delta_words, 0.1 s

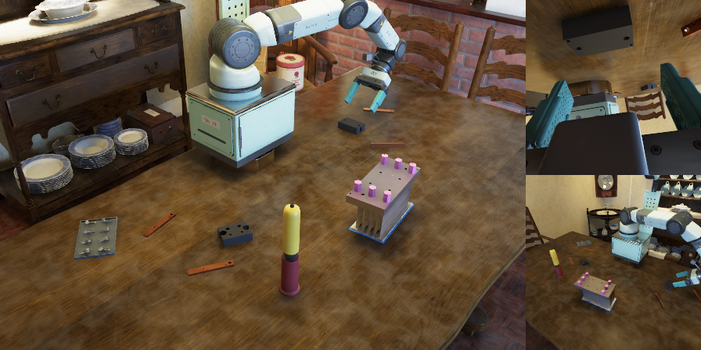R 330 787 1635, -50 68 -53, 72 -2 -70, 94. Camera 877, 0 55 84, 100 0 0

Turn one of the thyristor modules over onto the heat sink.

R left 6 down 28 away 4 ccw 2 tipleft 1
